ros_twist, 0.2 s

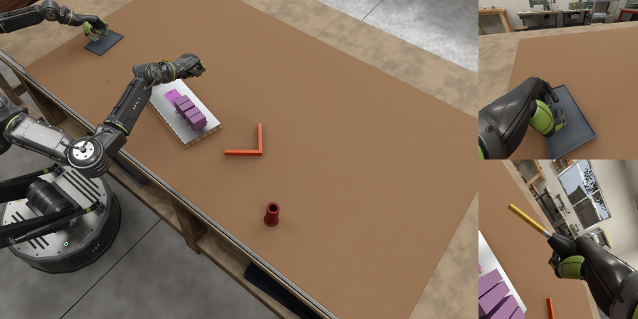R 586 -476 954, 43 -26 -86, 90 21 38, 0, tips 35 63 103, 20 36 70, 5 35 70, -9 31 64, -22 31 61. L 611 139 782, 4 -57 -82, -100 -3 -4, 5, tips 17 -33 106, 18 -62 108, 6 -44 74, -10 -40 66, -21 -39 60. Base. Camera -36 -1171 1863, 42 35 -84, 64 -77 0

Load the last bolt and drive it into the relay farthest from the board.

right_twist: {linear: {x: 0.000, y: 0.000, z: 0.000}, angular: {x: 0.00, y: 0.00, z: 0.00}}
right_gripper: {position: 0.000}
right_thumb: {thumb_x: 0.000, thumb_y: 0.000, thumb_z: 0.000}
right_index: {index_x: 0.000, index_y: 0.000, index_z: 0.000}
right_middle: {middle_x: 0.000, middle_y: 0.000, middle_z: 0.000}
right_ring: {ring_x: 0.000, ring_y: 0.000, ring_z: 0.000}
right_little: {little_x: 0.000, little_y: 0.000, little_z: 0.000}
left_twist: {linear: {x: 0.001, y: -0.002, z: 0.036}, angular: {x: 0.00, y: 0.00, z: 0.00}}
left_gripper: {position: 0.005}
left_thumb: {thumb_x: 0.000, thumb_y: 0.000, thumb_z: 0.000}
left_index: {index_x: 0.000, index_y: 0.000, index_z: 0.000}
left_middle: {middle_x: 0.000, middle_y: 0.000, middle_z: 0.000}
left_ring: {ring_x: 0.000, ring_y: 0.000, ring_z: 0.000}
left_little: {little_x: 0.000, little_y: 0.000, little_z: 0.000}
cmd_vel: {linear: {x: 0.000, y: 0.000}, angular: {z: 0.00}}
